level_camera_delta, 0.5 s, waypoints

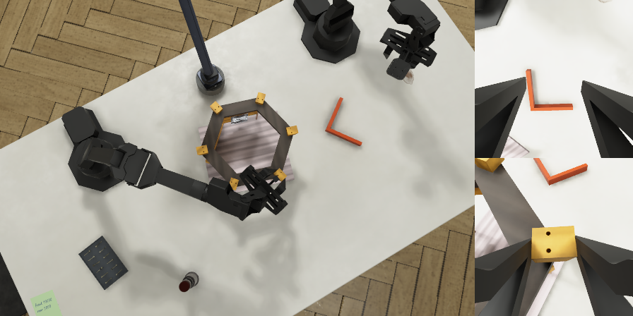R 124 1200 170, 52 71 48, 68 0 -73, 31. L 471 1146 508, -1 100 0, 86 1 -50, 44. Camera 1414, 0 98 19, 100 0 0

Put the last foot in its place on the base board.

R498502504499501501495 L500501500500500500499
